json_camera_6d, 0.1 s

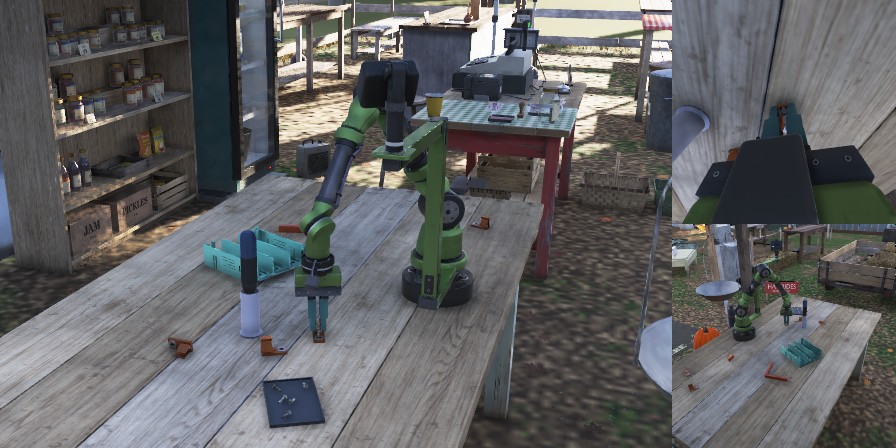R -38 210 1667, 0 94 34, 100 -3 8, 12. Camera 771, 1 -94 -33
{"arm": {"position": [-0.038, 0.210, 1.667], "rotation": [-0.086, -0.337, 0.937, 0.996, -0.025, 0.083], "gripper": 0.012}}

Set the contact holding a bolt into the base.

{"arm": {"position": [-0.038, 0.205, 1.666], "rotation": [-0.086, -0.336, 0.938, 0.996, -0.024, 0.083], "gripper": 0.000}}
